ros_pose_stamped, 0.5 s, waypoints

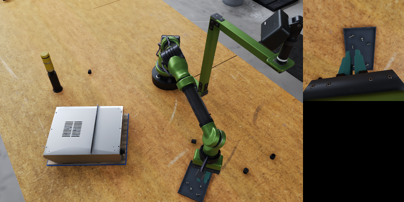R 233 530 55, 11 8 -99, 63 -78 0, 12. Camera 634 804 997, -36 -55 -75, -83 56 -1
pose: {position: {x: 0.2330, y: 0.5304, z: 0.0549}, orientation: {x: -0.940, y: -0.334, z: -0.065, w: 0.022}}
gripper: {position: 0.0121}

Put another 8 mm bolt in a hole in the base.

pose: {position: {x: 0.2534, y: 0.5489, z: 0.0165}, orientation: {x: -0.940, y: -0.334, z: -0.066, w: 0.022}}
